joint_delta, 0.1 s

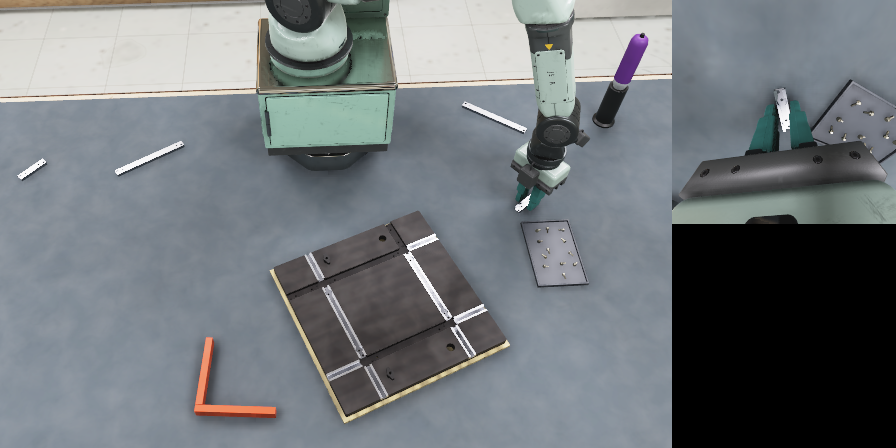R joints -63 59 3 102 -8 18 125, 199 398 15, 0 0 -100, 79 61 0, 19. Camera 1001 -31 1071, -58 3 -81, 5 100 0

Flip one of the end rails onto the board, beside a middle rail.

R500499500500500501500481
